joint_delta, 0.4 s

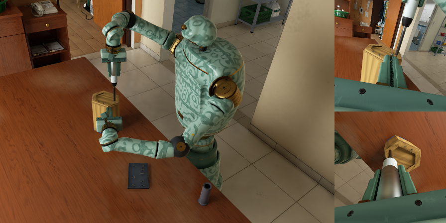R joints 126 26 -93 90 -109 122 -57, 490 -108 371, 0 0 -100, 98 -17 0, 31. L joints 64 18 -46 61 -74 93 -111, 552 4 247, -26 -97 0, -97 26 1, 3. Torso joints 281. Base. Camera 835 1080 1133, -38 -69 -62, -90 42 9

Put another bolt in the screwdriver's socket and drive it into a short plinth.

R497502502501501497502469 L495498497492499503487503
